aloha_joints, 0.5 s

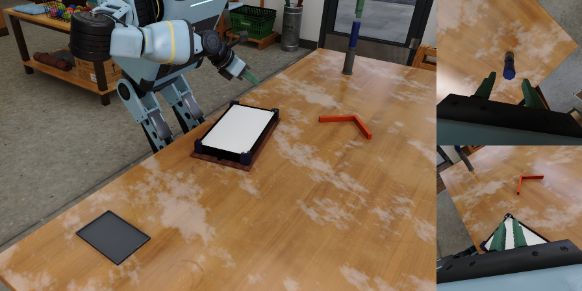R joints 127 62 -111 136 -118 30 28, 437 -114 177, 38 67 -64, 87 -49 0, 16. L joints 124 67 -80 73 88 -106 28, 518 552 259, 0 -1 -100, -39 92 -1, 56. Torso joints 392. Base. Camera 1000 -1054 645, -50 67 -55, 80 60 0
[2.171, 1.177, -1.401, 1.266, 1.533, -1.845, 0.484, 0.51, 2.217, 1.077, -1.945, 2.374, -2.063, 0.527, 0.486, 0.14, 0.392, 0.000, 0.000, 0.000]

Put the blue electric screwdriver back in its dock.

done
